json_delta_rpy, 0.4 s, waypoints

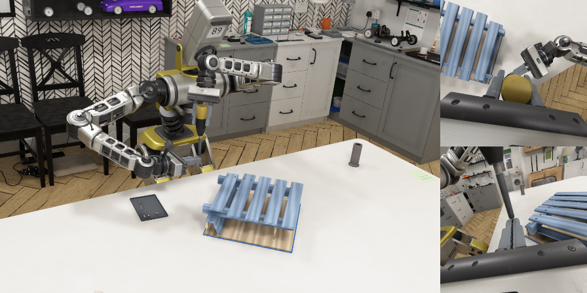R 360 -175 151, 4 100 -8, 100 -4 0, 2. L 365 -172 299, 31 -30 -90, -71 -70 -1, 36. Base. Camera 1645 -1066 944, -72 55 -42, 58 81 7

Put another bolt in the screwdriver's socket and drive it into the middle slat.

{"right": {"position": {"x": -0.2, "y": 0.4, "z": 1.8}, "rotation": {"roll": 0.5, "pitch": -0.1, "yaw": 0.1}, "grip": 0.00}, "left": {"position": {"x": 0.1, "y": 0.0, "z": -3.4}, "grip": 0.24}, "base": {"forward": 0.0, "left": 0.1, "turn_left": 0.0}}
